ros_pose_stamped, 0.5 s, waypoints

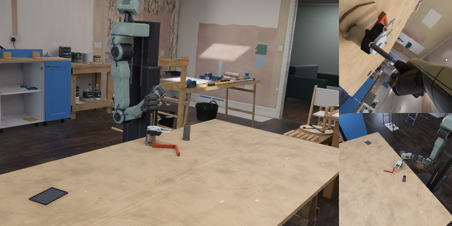R 303 388 212, 98 -18 -6, 18 98 -2, 0, tips 44 75 124, 27 47 79, 7 46 79, -13 43 72. Base. Camera 1710 1706 615, -76 -61 -22, -63 77 7
pose: {position: {x: 0.3029, y: 0.3884, z: 0.2124}, orientation: {x: 0.056, y: 0.727, z: -0.069, w: 0.681}}
gripper: {position: 0.0000}
thumb: {thumb_x: 0.0439, thumb_y: 0.0749, thumb_z: 0.1239}
index: {index_x: 0.0267, index_y: 0.0474, index_z: 0.0791}
middle: {middle_x: 0.0071, middle_y: 0.0464, middle_z: 0.0789}
ring: {ring_x: -0.0131, ring_y: 0.0431, ring_z: 0.0723}
base: {forward: 0.0000, left: 0.0000, turn_left: 0.000}

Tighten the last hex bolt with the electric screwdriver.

pose: {position: {x: 0.2998, y: 0.3897, z: 0.2351}, orientation: {x: 0.048, y: 0.722, z: -0.072, w: 0.686}}
thumb: {thumb_x: 0.0432, thumb_y: 0.0771, thumb_z: 0.1220}
index: {index_x: 0.0270, index_y: 0.0553, index_z: 0.0690}
middle: {middle_x: 0.0071, middle_y: 0.0560, middle_z: 0.0735}
ring: {ring_x: -0.0134, ring_y: 0.0519, ring_z: 0.0651}
base: {forward: -0.0001, left: 0.0000, turn_left: 0.000}
